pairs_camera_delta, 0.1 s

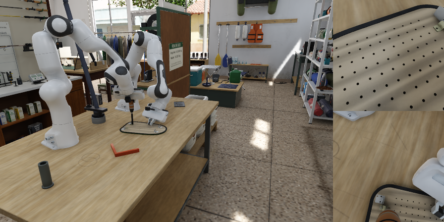R -242 -70 1544, 8 59 80, 99 2 -11, 33. L -114 86 1577, -45 84 -30, -76 -19 62, 0. Camera 605, -2 -95 -32

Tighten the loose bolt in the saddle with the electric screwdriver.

R: position x=+0 y=+3 z=+1 rotation rx=+0.0 ry=+0.1 rz=-0.2 grip=-10 | L: position x=-1 y=+5 z=+2 rotation rx=+0.2 ry=-0.1 rz=+0.1
